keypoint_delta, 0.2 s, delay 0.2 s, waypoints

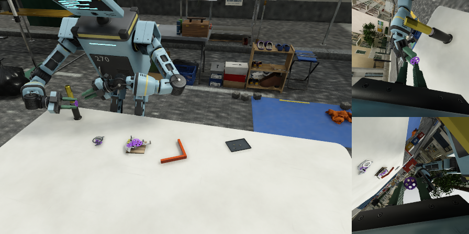R -559 642 1016, 97 16 15, -4 -54 84, 33. L -493 602 1030, -93 34 -12, 33 94 12, 15. Base. Camera 818, 0 59 81, 100 1 0

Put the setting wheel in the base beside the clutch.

R505505505505428525503478475 L500499499500502502500502501 B500500500
